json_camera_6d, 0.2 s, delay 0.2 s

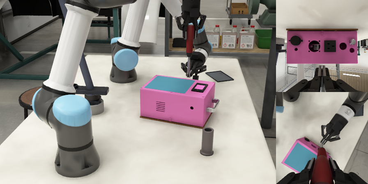R 226 -254 1585, 2 92 39, 98 -10 18, 37. L 238 -87 1675, -39 51 -76, 92 14 -38, 2. Camera 690, -2 -92 -38
{"right": {"position": [0.226, -0.254, 1.585], "rotation": [-0.208, -0.379, 0.902, 0.978, -0.098, 0.185], "gripper": 0.037}, "left": {"position": [0.238, -0.087, 1.675], "rotation": [0.090, 0.847, 0.524, 0.916, 0.135, -0.376], "gripper": 0.002}}

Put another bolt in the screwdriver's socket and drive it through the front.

{"right": {"position": [0.226, -0.254, 1.585], "rotation": [-0.210, -0.378, 0.902, 0.978, -0.097, 0.187], "gripper": 0.027}, "left": {"position": [0.238, -0.087, 1.675], "rotation": [0.089, 0.848, 0.523, 0.916, 0.136, -0.377], "gripper": 0.017}}
